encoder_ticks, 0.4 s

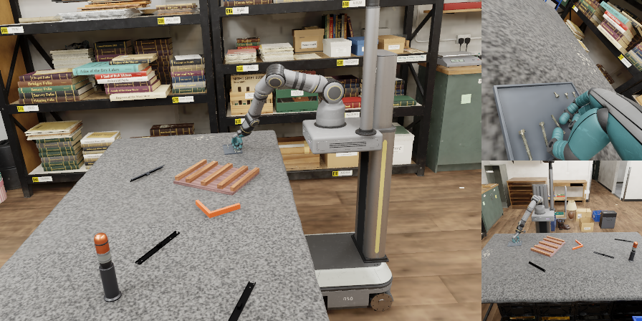R joints -4 66 -34 98 -34 -12 88, 510 -235 0, 8 6 -99, 60 -80 0, 2, tips 15 29 90, 15 50 91, 6 36 62. Torso joints 582. Base. Camera 474 1844 743, 1 -93 -36, -100 1 -6
1999,2798,1657,3161,1656,1911,3049,2,15,29,90,15,50,91,6,36,62,582,0,0,2048

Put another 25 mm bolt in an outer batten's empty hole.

2001,2797,1659,3160,1654,1913,3049,0,15,31,90,15,48,92,6,36,61,582,0,0,2048
